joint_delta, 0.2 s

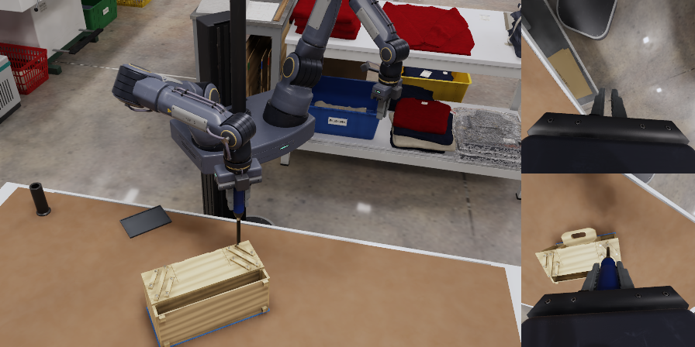R joints 48 41 67 89 -56 85 40, 485 -305 318, -1 0 -100, 23 97 0, 30. L joints -8 3 -23 116 -21 58 11, 345 330 312, 0 -1 -100, -26 97 -1, 11. Torso joints 593. Base. Camera 1339 -799 1186, -66 43 -62, 54 84 2

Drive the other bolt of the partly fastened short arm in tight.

R500499500501501500501471
